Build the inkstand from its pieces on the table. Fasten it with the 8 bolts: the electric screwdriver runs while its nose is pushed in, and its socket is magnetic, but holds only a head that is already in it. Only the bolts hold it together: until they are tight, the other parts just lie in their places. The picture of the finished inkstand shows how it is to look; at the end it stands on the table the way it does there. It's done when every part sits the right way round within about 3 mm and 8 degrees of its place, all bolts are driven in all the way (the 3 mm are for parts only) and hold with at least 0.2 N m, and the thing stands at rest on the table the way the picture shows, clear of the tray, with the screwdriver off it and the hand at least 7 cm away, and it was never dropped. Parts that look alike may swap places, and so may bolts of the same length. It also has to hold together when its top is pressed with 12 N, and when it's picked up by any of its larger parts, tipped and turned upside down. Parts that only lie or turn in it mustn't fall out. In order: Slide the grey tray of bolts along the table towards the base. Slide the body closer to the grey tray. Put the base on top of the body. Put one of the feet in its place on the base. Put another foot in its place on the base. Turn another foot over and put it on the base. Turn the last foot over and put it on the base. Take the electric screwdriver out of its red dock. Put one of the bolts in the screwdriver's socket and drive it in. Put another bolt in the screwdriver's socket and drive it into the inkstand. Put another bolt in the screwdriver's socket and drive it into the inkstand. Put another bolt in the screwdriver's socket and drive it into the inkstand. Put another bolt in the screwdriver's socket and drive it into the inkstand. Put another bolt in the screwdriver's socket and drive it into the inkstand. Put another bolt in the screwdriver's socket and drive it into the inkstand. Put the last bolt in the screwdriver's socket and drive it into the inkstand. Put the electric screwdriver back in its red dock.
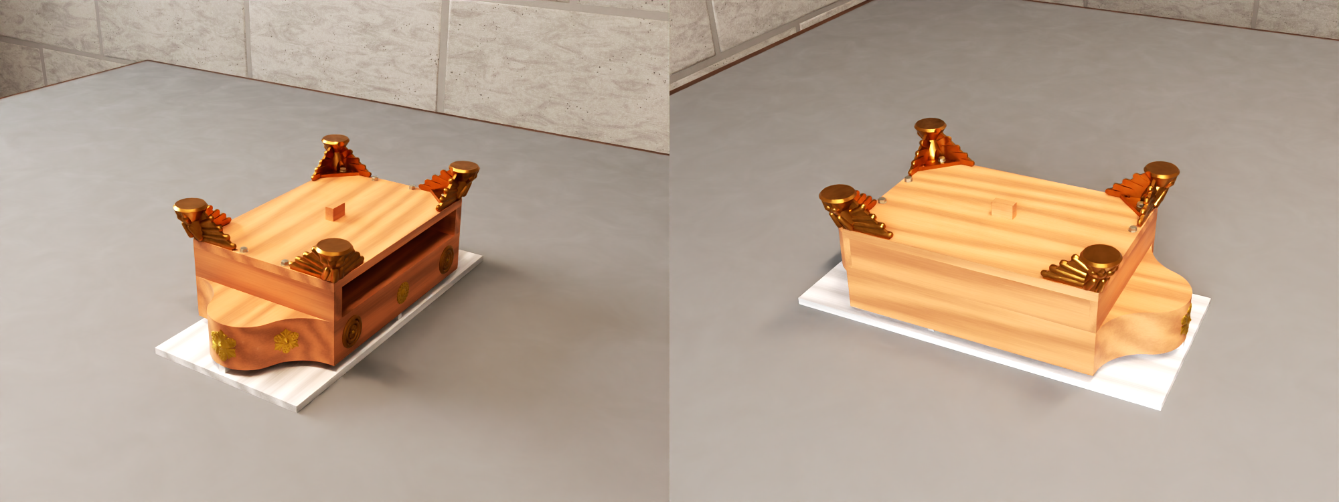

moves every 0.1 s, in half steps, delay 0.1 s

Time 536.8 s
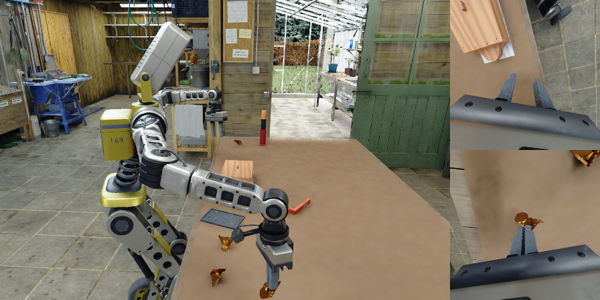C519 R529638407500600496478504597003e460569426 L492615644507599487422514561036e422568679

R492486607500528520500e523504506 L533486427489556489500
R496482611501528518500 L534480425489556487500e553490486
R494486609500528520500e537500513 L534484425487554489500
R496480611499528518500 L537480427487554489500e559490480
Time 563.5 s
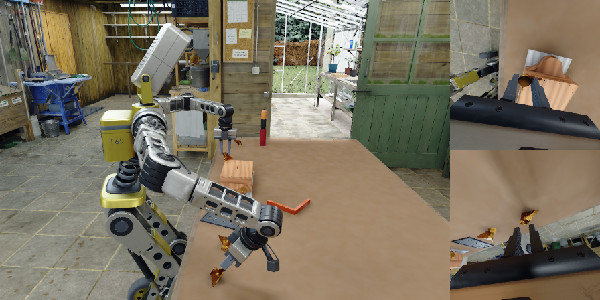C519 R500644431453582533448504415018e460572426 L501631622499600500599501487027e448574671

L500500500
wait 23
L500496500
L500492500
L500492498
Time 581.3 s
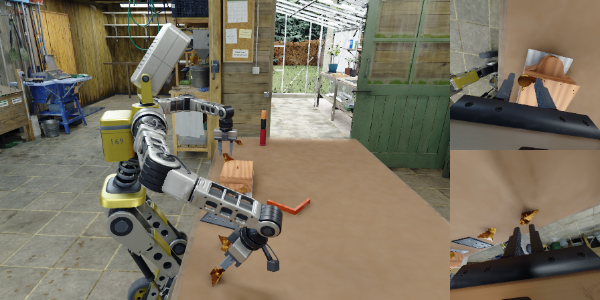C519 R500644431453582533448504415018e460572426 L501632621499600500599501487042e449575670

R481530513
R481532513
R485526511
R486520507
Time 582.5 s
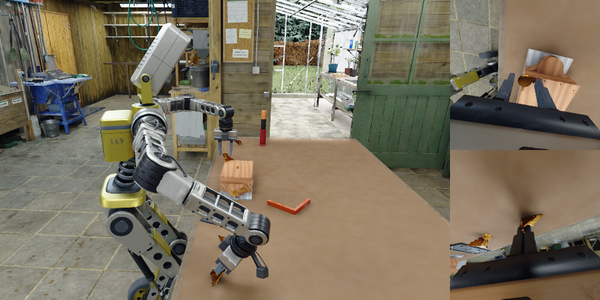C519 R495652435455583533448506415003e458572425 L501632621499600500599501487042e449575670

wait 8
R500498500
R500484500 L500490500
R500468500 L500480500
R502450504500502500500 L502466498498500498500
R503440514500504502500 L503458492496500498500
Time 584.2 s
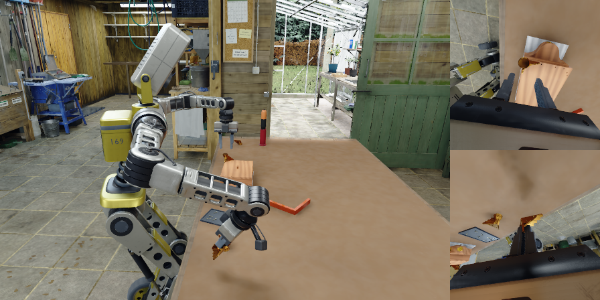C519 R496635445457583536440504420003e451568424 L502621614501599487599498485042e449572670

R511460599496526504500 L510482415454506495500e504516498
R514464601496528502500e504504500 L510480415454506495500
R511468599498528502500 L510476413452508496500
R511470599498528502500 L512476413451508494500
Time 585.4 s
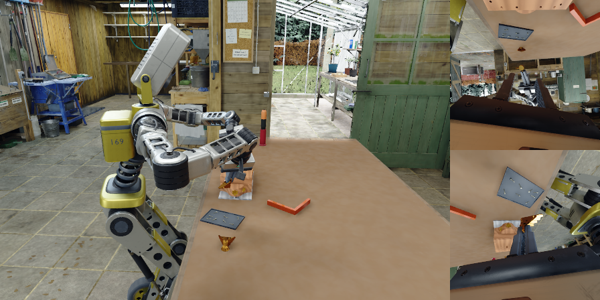C519 R504614510479585548405494469003e467572428 L508606562499541409595472486042e456594661

R513472599498528502500 L501504462490502499500
R513474599498528504500e576498550 L501510466
R512474585498524502500 L500508474498500500500
R509478570498520502500 L499506482
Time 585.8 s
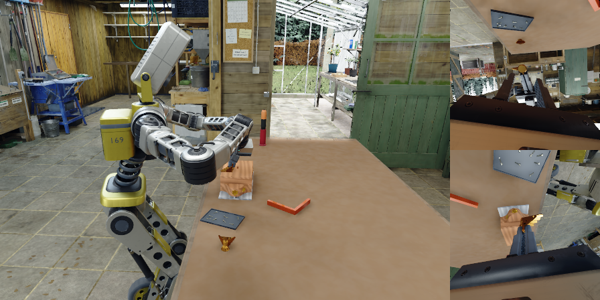C519 R507608532486586550401491488003e483573438 L509607553498534406594470487042e459598656

R506486550498516502500
R504490532498510500500 L500500496
R503494516500506500500
hold
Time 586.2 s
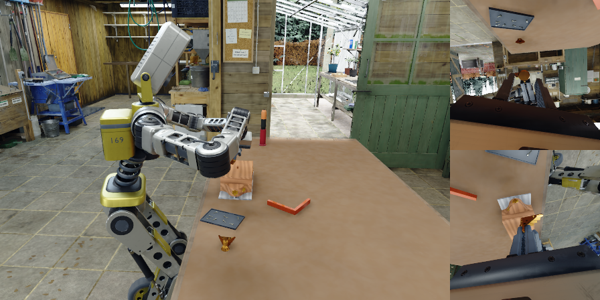C519 R508605541491586549400491498003e492571446 L509607552498534406595470487042e460599655

hold
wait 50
L500502498
L499506488502500500500
L499510480
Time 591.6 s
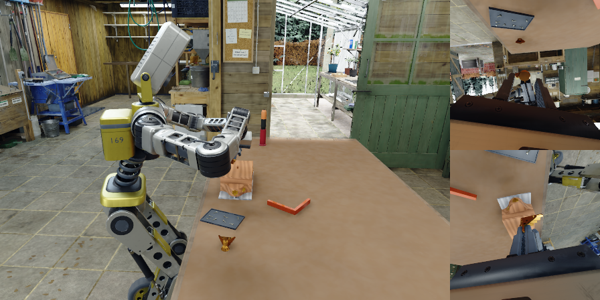C519 R508605542491586550400490499003e493571446 L509607551498534406594470487042e460599654

L500508476
L500510478
L499508480
L499506486
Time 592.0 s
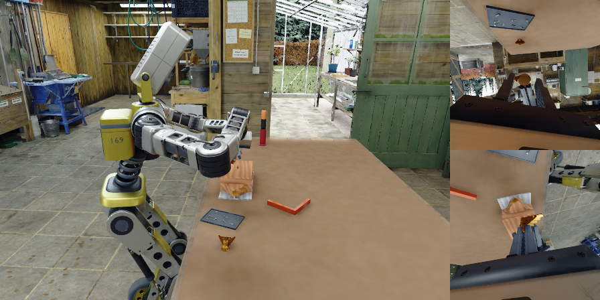C519 R508605542491586550400490499003e493571446 L509609547498535406594470487042e462600652

hold
hold
L500500500500500502460
L500500500500500502460
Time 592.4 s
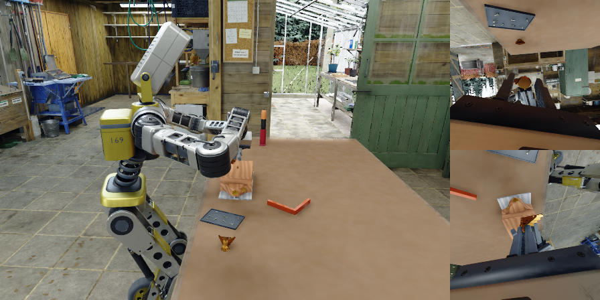C519 R508605542491586550400490499003e493571446 L508610545498535406594470487042e463601651

L500500500500500500460
hold
L500500500
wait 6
R500500500500500500515
hold
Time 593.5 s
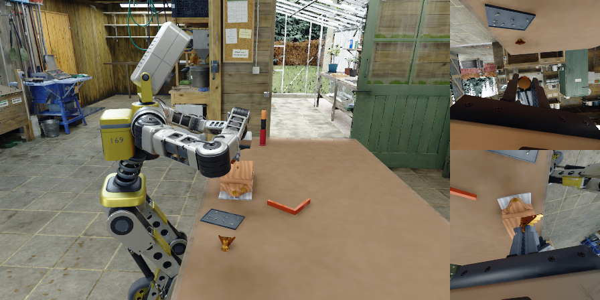C519 R508605542491586550400490499003e493571446 L509610545498535406595471487027e463601651

hold
hold
R500498498
R500492496
R501484492
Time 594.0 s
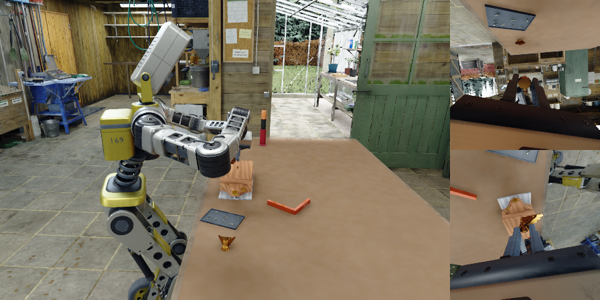C519 R508605541491586550400490499018e493571446 L509610545498535406595470487027e463601651

R503474486
R504464480
R504460478
R503466482
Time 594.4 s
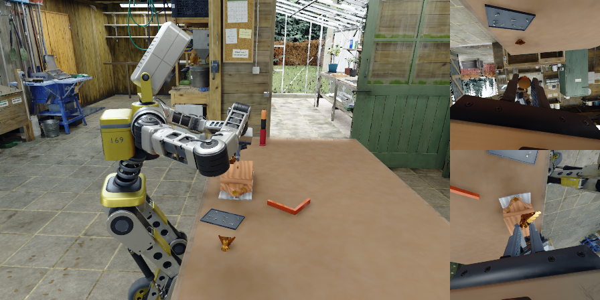C519 R509600539491586550400490499018e491569445 L509610545498535406595470487027e463601651

R501482490
hold
hold
hold
hold
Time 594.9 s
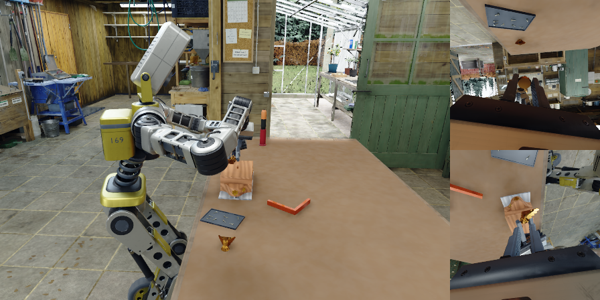C519 R509595536491586550400490499018e490568444 L509610545498535406595470487027e463601651

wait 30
R499508490498500500500 L501496514502500500500
R498520474494502500504 L505492534506500500500
R494534452488504499500 L519496561520502497500
R491546432484504499500 L532506584538506495500e510438523
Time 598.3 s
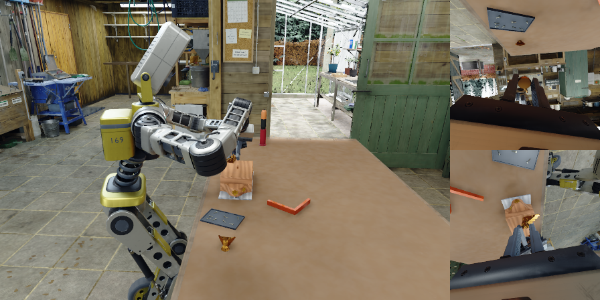C519 R509597534491587548400490500020e489569442 L509610548498537407595471486027e462599652

R490556419482504499500 L542512599552508494500
R490560415482506497507 L542514605556508494500
R487560413480506498500 L542514607556508494500
R487560413480506498500 L544514609556508492500
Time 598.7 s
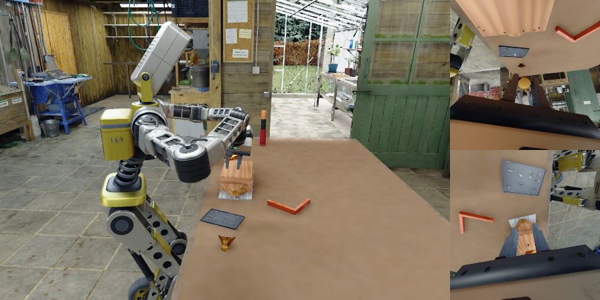C519 R507609517494593537400492505029e477570434 L517612569496566425592474472027e465586656

R489562413480506500500 L546512611558508492500e519440493
R489562413480506500506e440496476 L545512613558508494500
R489562411480506498500 L545514615556508494500
R487560411480506498500 L544522611554508492500
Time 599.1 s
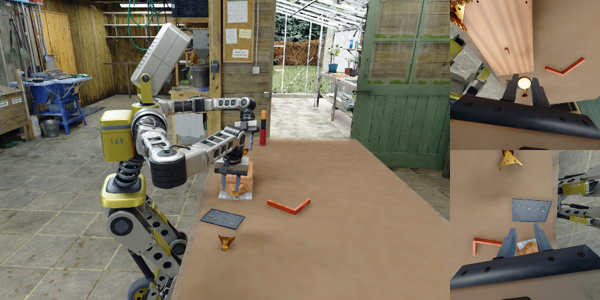C519 R504622498496597523401494510035e464570427 L526615593496591458589484458027e468573655

R487560413480506500500 L540532599550508492500
R490556417480506500500 L534536582542506495500
R492550424482506497500 L524544554530504496500
R493542436486504497507 L512548529516504497500
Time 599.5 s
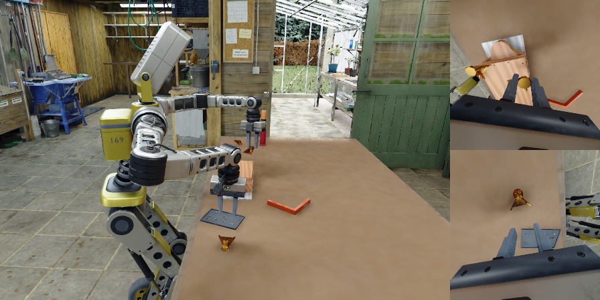C519 R502635479498600509401497515035e453567424 L535620614499600492586497450027e471569652

R495530454490504499500 L505542512508502499500
R496520470492502499500 L502534504502500500500
R497512484 L502520500
R500504494
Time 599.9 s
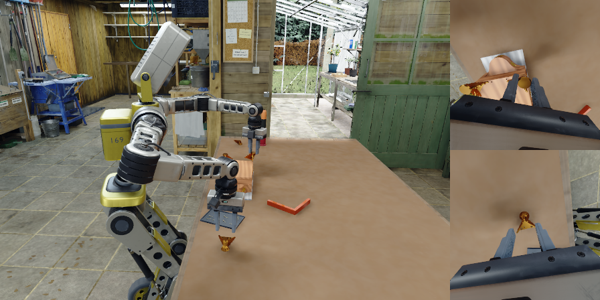C519 R501642469500600501402500518042e449566423 L536629618500600500586500448027e472572651

hold
hold
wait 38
L502496502500500498500
L504496504500500496500
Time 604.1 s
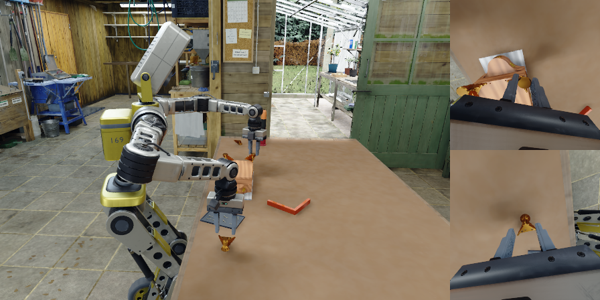C519 R501643468500600500402500518042e449565423 L537630618500600500586500448027e472572651

L502498502
L500502500
L500504500
L500504500
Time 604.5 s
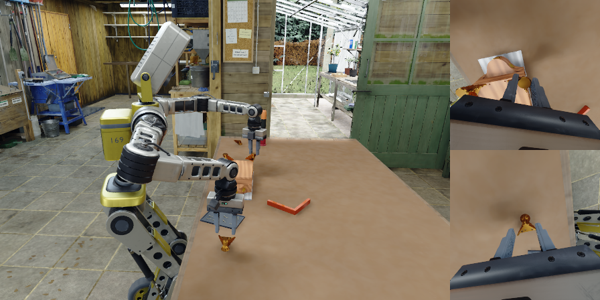C519 R501643468500600500402500518042e449565423 L537630618502600500586498448027e471573651

hold
L500502500
L500502500
L500502500
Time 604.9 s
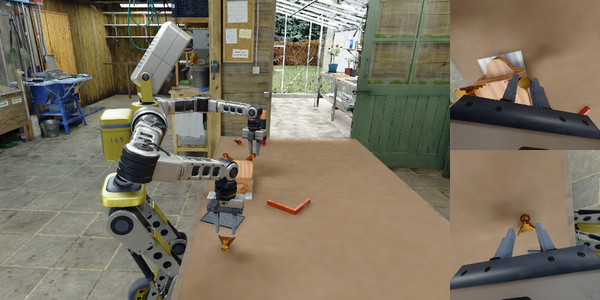C519 R501643468500600500402500518042e449565423 L537631619502600500586498448027e471573651

hold
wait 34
L500498500
L500494500
L500490500
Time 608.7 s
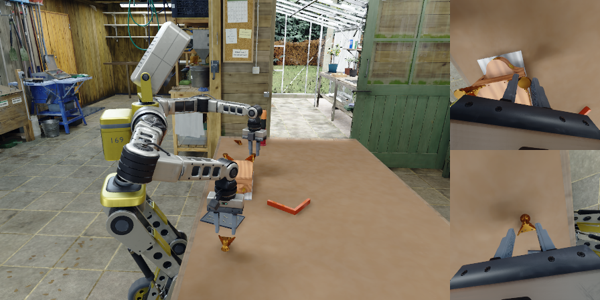C519 R501643468500600500402500518042e449565423 L537631619502600500586498448027e471573651

hold
hold
hold
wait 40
L500498500500504500500
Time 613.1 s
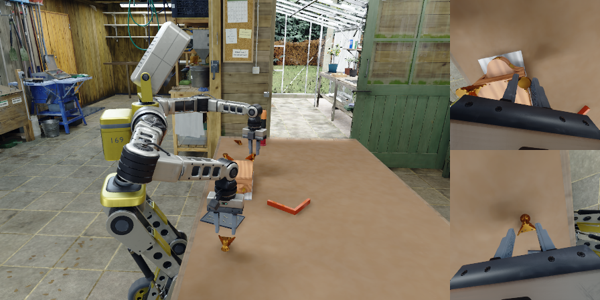C519 R501643468500600500402500518042e449565423 L537630619502600500586498448027e471572651

L500500500500506500500
L498502500
L498504500
hold
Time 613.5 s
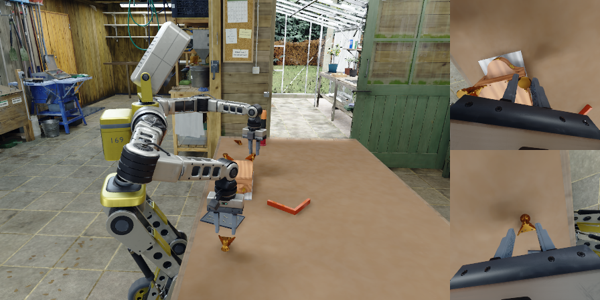C519 R501643468500600500402500518042e449565423 L537630619502600500584498446027e471573651

L500502500
L502502500
L500502500
hold
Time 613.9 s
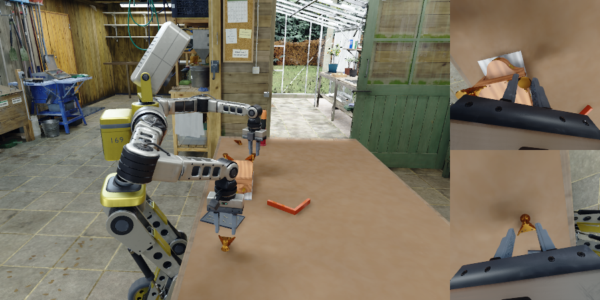C519 R501643468500600500402500518042e449565423 L537631619502600500584498446027e471573651

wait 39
L500496500
L500490500
hold
L500496498
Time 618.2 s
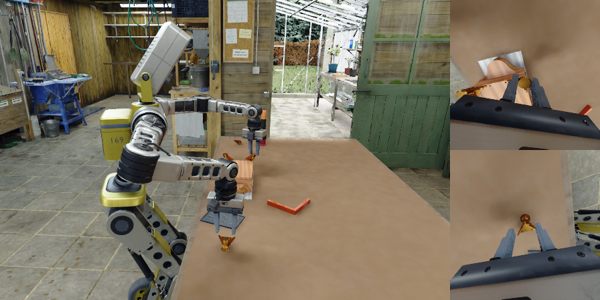C519 R501643468500600500402500518042e449565423 L537630619502600500584498446027e471573651

hold
hold
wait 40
L500498502500498498500
L500494504502492494500
